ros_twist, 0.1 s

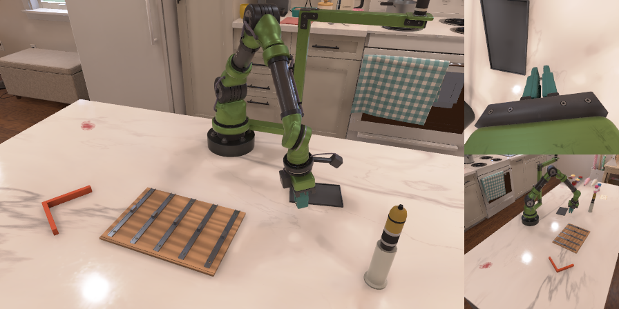R 290 296 50, -20 12 -97, 87 47 -12, 10. Camera 988 351 632, -79 -28 -54, -33 95 -1

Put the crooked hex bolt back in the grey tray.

twist: {linear: {x: -0.206, y: 0.089, z: -0.005}, angular: {x: -0.21, y: -0.38, z: 0.62}}
gripper: {position: 0.000}
